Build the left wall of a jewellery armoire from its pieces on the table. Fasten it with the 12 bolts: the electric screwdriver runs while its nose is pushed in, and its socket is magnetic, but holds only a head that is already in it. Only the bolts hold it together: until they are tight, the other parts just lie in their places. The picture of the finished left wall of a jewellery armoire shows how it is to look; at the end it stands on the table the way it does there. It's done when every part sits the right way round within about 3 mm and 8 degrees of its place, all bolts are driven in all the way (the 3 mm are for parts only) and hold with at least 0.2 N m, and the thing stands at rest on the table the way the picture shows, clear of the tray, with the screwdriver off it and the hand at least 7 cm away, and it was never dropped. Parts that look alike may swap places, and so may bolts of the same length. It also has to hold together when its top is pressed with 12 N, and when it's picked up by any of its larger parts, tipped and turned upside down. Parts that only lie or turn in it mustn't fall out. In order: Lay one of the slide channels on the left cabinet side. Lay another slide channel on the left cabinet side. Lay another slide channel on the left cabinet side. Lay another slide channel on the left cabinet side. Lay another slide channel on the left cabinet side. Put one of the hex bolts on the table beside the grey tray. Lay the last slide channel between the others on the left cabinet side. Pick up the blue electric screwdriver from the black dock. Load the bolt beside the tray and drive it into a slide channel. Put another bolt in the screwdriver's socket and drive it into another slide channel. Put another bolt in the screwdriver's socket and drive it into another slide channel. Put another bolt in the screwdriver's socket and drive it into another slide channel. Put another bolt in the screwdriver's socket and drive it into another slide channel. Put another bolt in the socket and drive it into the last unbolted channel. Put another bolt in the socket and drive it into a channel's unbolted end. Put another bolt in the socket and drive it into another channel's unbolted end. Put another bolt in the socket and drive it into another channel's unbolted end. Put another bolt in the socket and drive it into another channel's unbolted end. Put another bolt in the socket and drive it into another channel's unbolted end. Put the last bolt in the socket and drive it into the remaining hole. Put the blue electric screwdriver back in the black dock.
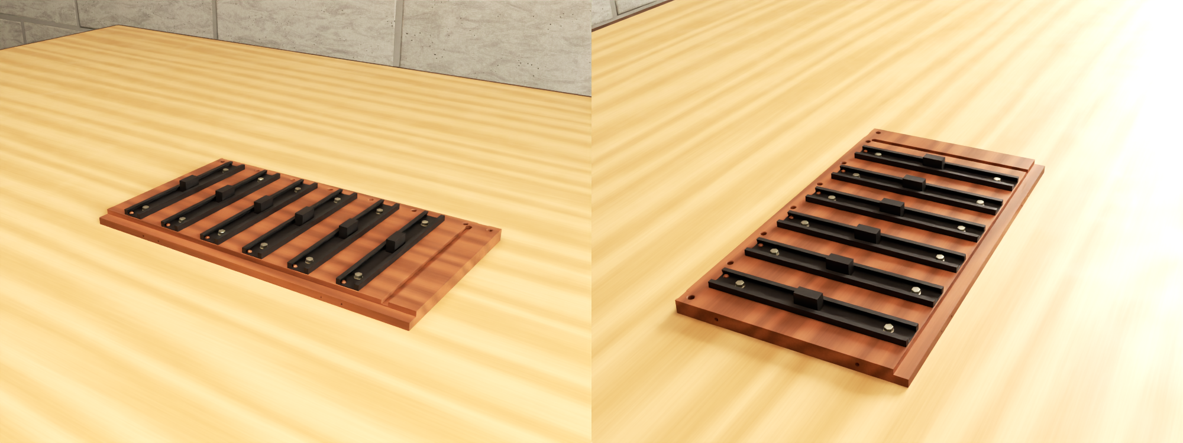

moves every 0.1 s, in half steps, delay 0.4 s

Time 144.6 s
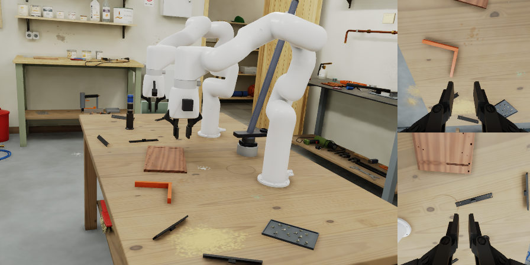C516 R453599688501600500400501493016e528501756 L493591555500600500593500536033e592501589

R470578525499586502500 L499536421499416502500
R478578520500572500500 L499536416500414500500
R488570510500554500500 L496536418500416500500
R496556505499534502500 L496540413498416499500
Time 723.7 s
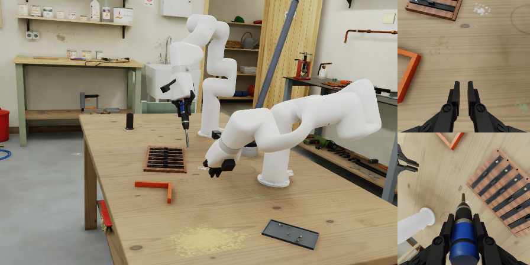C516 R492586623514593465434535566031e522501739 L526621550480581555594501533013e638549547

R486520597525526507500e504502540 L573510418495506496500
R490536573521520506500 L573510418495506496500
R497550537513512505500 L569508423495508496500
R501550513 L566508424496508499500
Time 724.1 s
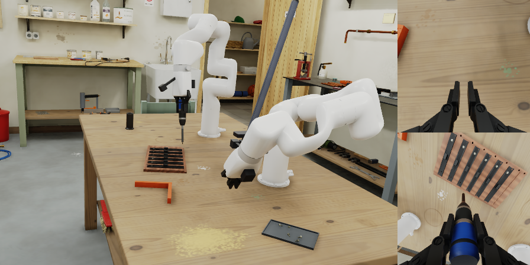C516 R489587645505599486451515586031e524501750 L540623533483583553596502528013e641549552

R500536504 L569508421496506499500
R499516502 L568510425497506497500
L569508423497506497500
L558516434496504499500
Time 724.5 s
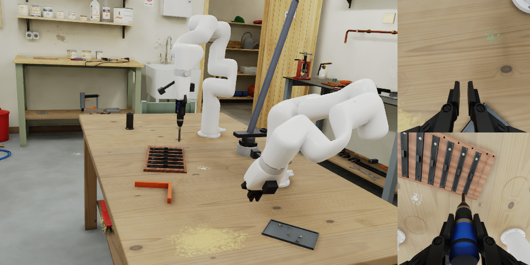C516 R487593660500600499463501593031e525501755 L553624518486585552597501525013e642549552

L547530447
L527536467
L509530486499502497500
L499518497
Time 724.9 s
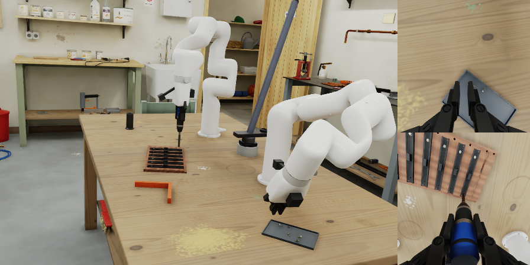C516 R487600661499600501464499593031e525501753 L570626499490586550598500519013e640550550

L497510501
hold
hold
hold
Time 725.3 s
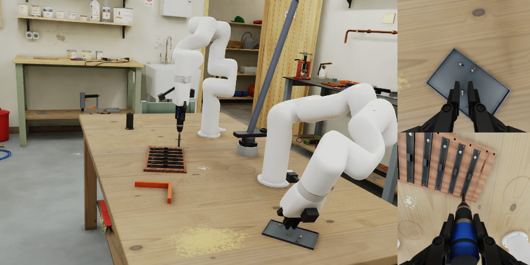C516 R487600661499600501464499593031e525501753 L577632491491587549598500519013e639553547

hold
hold
hold
hold
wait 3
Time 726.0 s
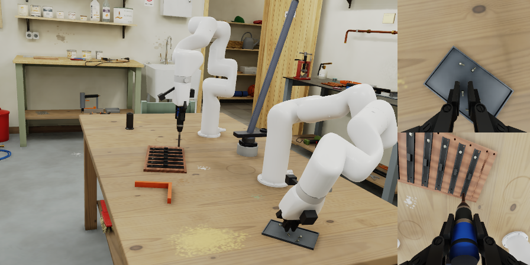C516 R487600661499600501464499593031e525501753 L577634491491587549598500518013e639553546

hold
hold
hold
hold
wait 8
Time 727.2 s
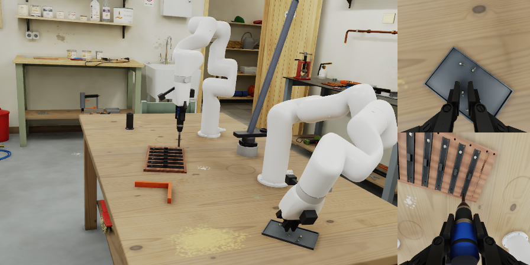C516 R487600661499600501464499593031e525501753 L577634491491587549598500518013e639553546

hold
hold
hold
hold
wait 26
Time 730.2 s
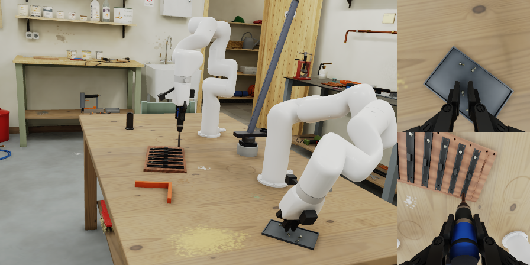C516 R487600661499600501464499593031e525501753 L577634491491587549598500518013e639553546

hold
hold
hold
hold
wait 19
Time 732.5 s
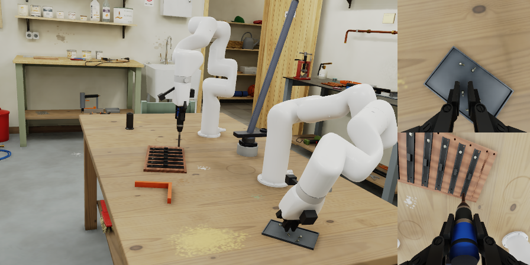C516 R487600661499600501464499593031e525501753 L577634491491587549598500518013e639553546

hold
hold
hold
hold
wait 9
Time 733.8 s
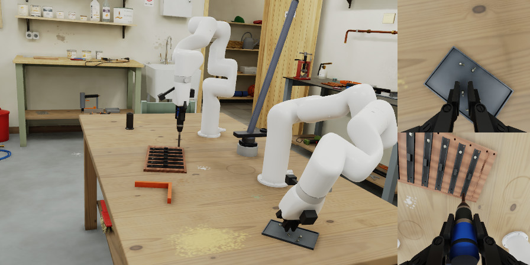C516 R487600661499600501464499593031e525501753 L577634491491587549598500518013e639553546

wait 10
R500502500 L500502500500498500500
R499508502 L497510501500492500500
R499512502 L497516503500488500500
R499506502 L499512504
R499502502 L498506499
R499502502 L498506499
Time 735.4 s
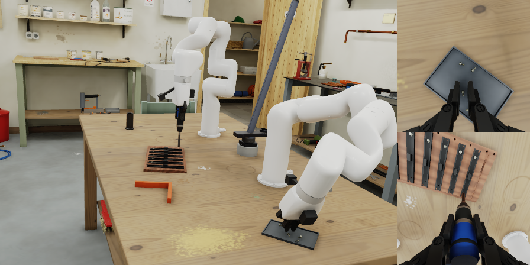C516 R487600661499600501464499593031e525501753 L577634491491587549598500519013e639553546

L500506500
R500502500
hold
R502502501
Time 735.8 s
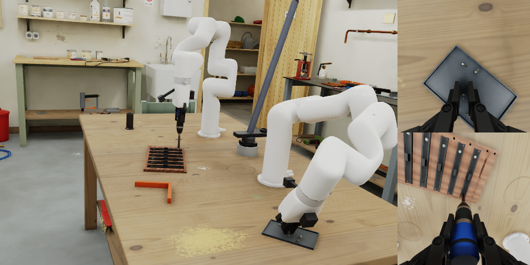C516 R487602661499600501464499593031e525501753 L576636492488587548597500524013e640554547

hold
hold
hold
hold
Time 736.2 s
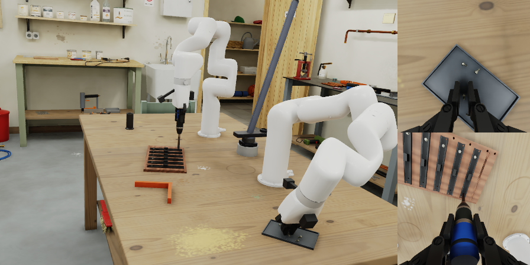C516 R487602661499600501464499593031e525501753 L576637492488587548597500524013e640554547

hold
hold
hold
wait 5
R500500500
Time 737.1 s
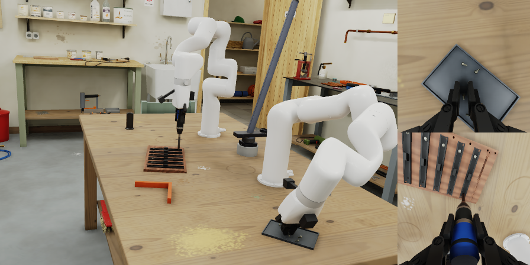C516 R487603661499600501464499593031e525501753 L576637492488587548597500524013e640554547

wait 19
L500500500500500500494
R500500500
R501504503
R500508504
R500510504 L500500500500500500497
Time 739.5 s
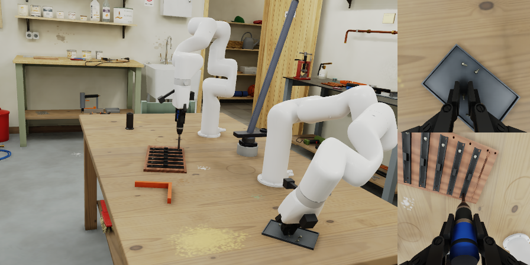C516 R487603661499600501464499593031e525501753 L576637492488587548597500524013e640554547

R500512504
R500516504
R500516504
hold
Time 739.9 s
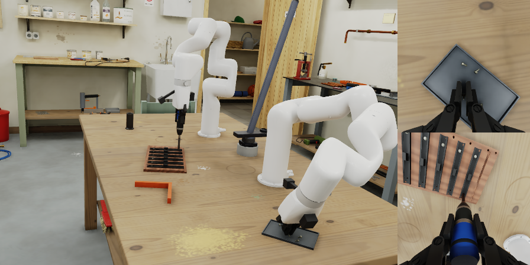C516 R487603662499600500464500593031e525501753 L576637492488587548597500524007e640554547

R502514505
hold
hold
hold
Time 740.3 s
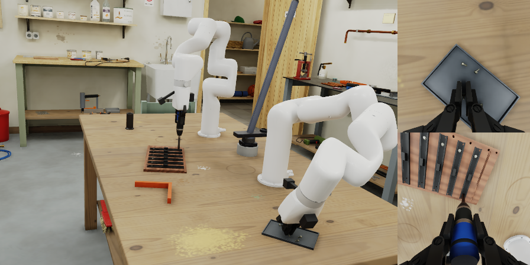C516 R487604662499600500464500593031e525501752 L576637492488587548597500524006e640554547

hold
R502514505
hold
hold
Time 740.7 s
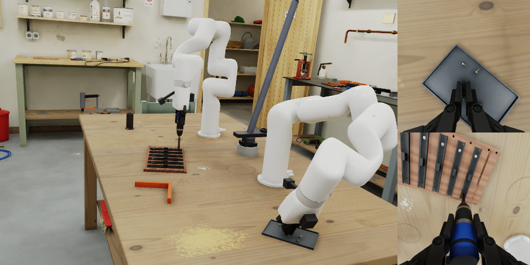C516 R487605661499600500464500593031e525501752 L576637492488587548597500524006e640554547

hold
hold
hold
R502514505
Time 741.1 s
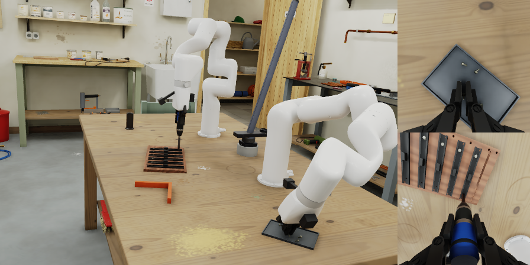C516 R487605661499600500464500593031e525501752 L576637492488587548597500524006e640554547

hold
hold
hold
hold
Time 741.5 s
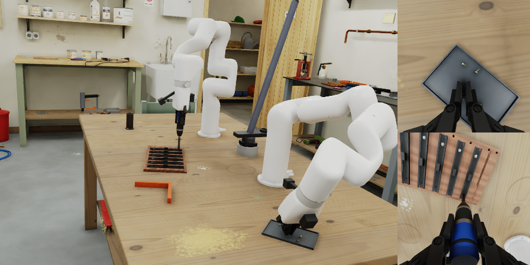C516 R487605661499600500464500593031e525501752 L576637492488587548597500524006e640554547

hold
R500514504
hold
hold
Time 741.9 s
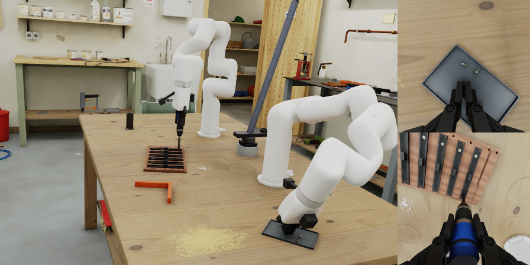C516 R488605661499600500464500593031e524501752 L576637492488587548597500524006e640554547

R502514507
hold
hold
hold
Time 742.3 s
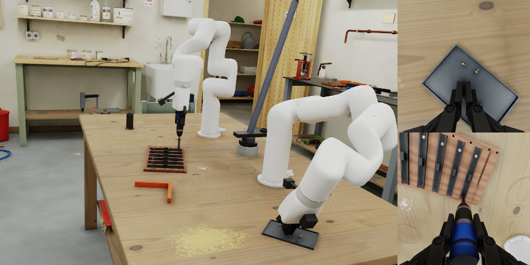C516 R487605661499600500464500593031e524501752 L576637492488587548597500524006e640554547

hold
hold
hold
hold
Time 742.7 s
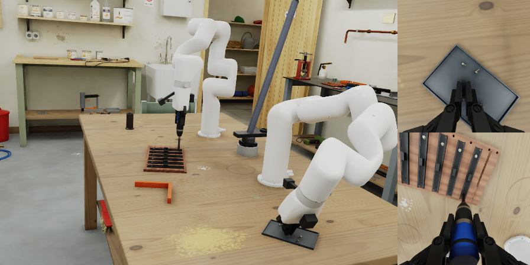C516 R487605661499600500464500593031e524501752 L576637492488587548597500524006e640554547

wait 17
R502512505 L500498500
R499504502502496501500 L500486500
R498496499502490501500 L494472504500498500500
R497494497502492501500 L477468523500496500500
R497492497 L456476545500494500500
R499486497 L441486562500492500500
R498478499 L432494569500488500500e514498520
L432502569500488500500
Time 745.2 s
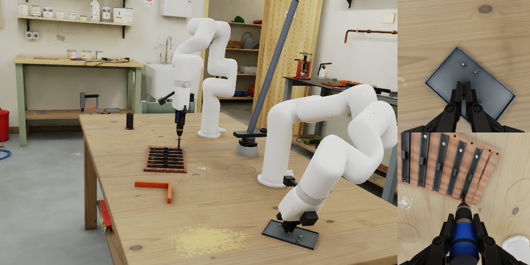C516 R487604661499600501461499592031e524501752 L576634492488587548597500524006e640553548

R499496502 L435508568501490503500
L456518545499492502500
L476532525
L490530511502498501500
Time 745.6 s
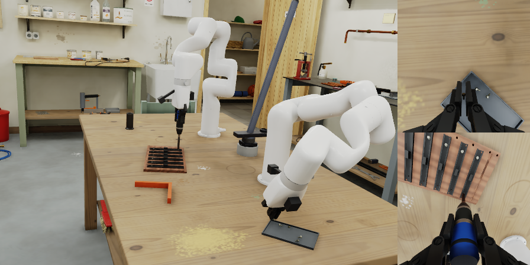C516 R487602661499600501460499591031e525501752 L564630504486587547595499530006e642551551

L498520506502498501500
L503510499
L502510501
hold
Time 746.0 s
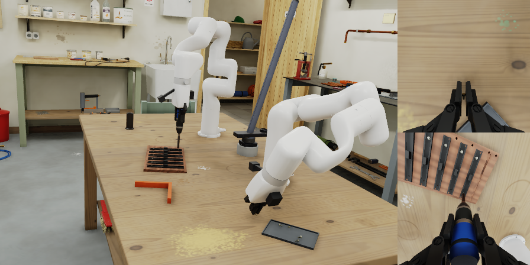C516 R487602661499600501460499591031e525501753 L554634514483587546593500535006e643552552

hold
hold
hold
hold
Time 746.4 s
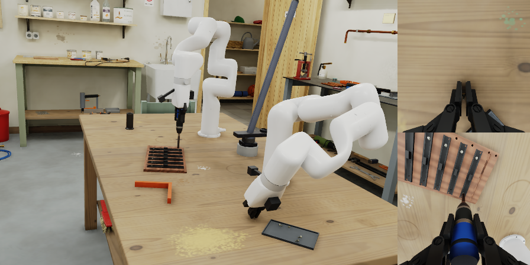C516 R487602661499600501460499591031e525501753 L554638515482587547593500536006e643553552

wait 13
L500502500500500500505
hold
hold
hold
hold
L500500500
L500498500
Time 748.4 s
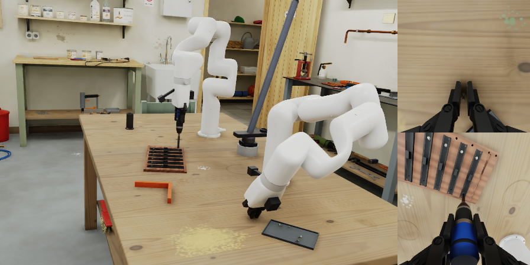C516 R487602661499600501460499591031e525501753 L554637515482587547593500536011e643553552

L501496496487500495500
L504496489468500488500
L505498481449500481500
L510504478441500476500e493440538
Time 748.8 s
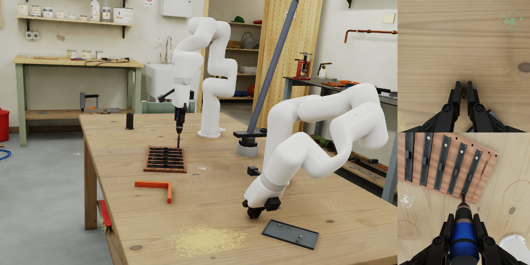C516 R487602661499600501460499591031e525501753 L554637515482587547593500536011e643553552

L506502483446502480500
L504502489459500485500
L503502492476500491500
hold
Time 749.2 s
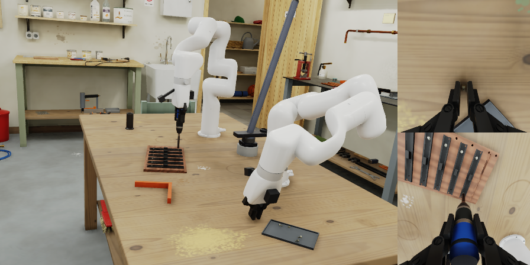C516 R487602661499600501460499591031e525501752 L555637512492597522593500537011e643546556

hold
hold
hold
hold
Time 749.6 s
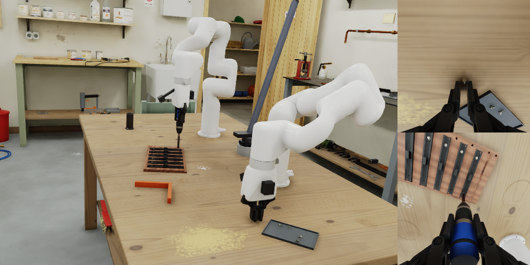C516 R487602661499600501460499591031e525501752 L556638510501600498593500536011e640537560

hold
hold
hold
L501500498498500499500
hold
L500500500500500500500
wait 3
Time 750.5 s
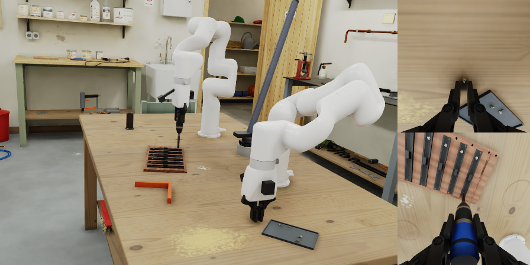C516 R487602661499600501460499591031e525501753 L556638509501600496593500536011e640537561

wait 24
L500502500
L503506499
L503508499
L501506498
hold
hold
hold
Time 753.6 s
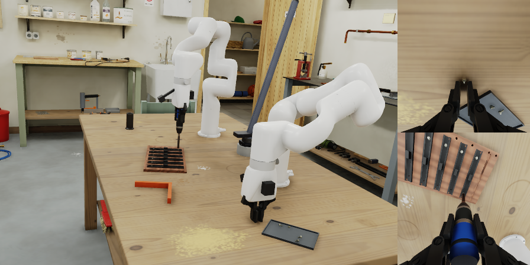C516 R487602661499600501460499591031e525501753 L556638509501600497593500536011e640537561

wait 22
L500504500498500499488
hold
L500504500500500500500
hold
hold
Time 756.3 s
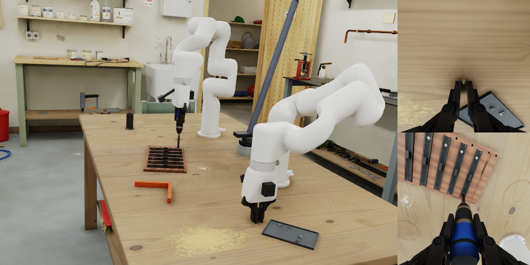C516 R487602661499600501460499591031e525501753 L556639509501600497593500536012e640537560

hold
hold
hold
hold
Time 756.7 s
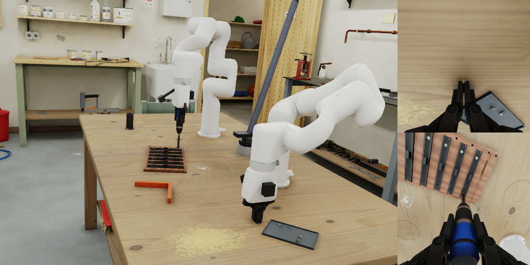C516 R487602661499600501460499591031e525501753 L556639509501600497593500536002e640537560

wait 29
R502490501 L499494502
R503478499 L501478503
R502464488498500499500 L495458507502500501500
R503460474498502499500 L487444517508500503500
R506460455495508496500 L471446538513500505500e505502508
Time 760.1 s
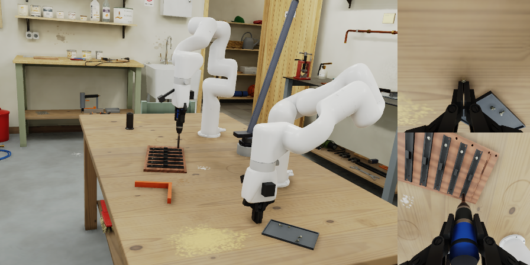C516 R487602661499600501460499591031e525501753 L556639509501600497593500536002e640537560

R510468438489516494500 L455460558519500507500
R512476428483524489500 L445478576523500508500
R515480418479530488500 L437484584526500510500
R511480419476534485500 L436490587528500510500e493520466
